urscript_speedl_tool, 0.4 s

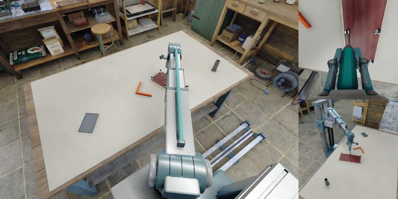R 151 759 806, -2 100 -2, 68 3 74, 28. Base. Camera 902, 0 79 61, 100 0 0

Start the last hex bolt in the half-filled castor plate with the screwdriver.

speedl(in_tool([-0.026, 0.034, 0.003, 0.28, 0.22, -0.03]), a=5)
rq_move(255)
set_base([0.000, 0.000, 0.000])
